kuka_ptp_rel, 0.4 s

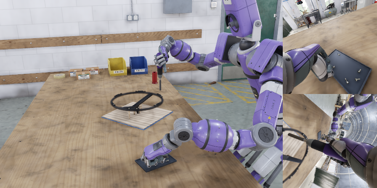R joints 42 65 15 109 119 -69 -118, 504 -297 294, 86 30 -41, -35 93 -6, 0, tips 66 95 79, 21 39 85, 5 31 73, -11 25 54. L joints 60 35 -16 83 52 -66 9, 607 256 15, -4 -30 -95, -100 8 1, 2, tips 17 -35 106, 18 -60 108, 7 -43 71, -10 -41 64. Torso joints 362. Base. Camera 775 1213 646, -13 -94 -32, -99 15 -4

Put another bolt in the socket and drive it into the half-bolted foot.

R: PTP_REL {A1 -0.05, A2 0.00, A3 0.06, A4 0.06, A5 -0.01, A6 0.01, A7 0.04}
L: PTP_REL {A1 -1.35, A2 -0.79, A3 1.87, A4 -3.63, A5 6.36, A6 1.84, A7 -5.19}
L: GRIP(3.2)
L: SET_middle({middle_x -0.5, middle_y -0.1, middle_z 3.2})
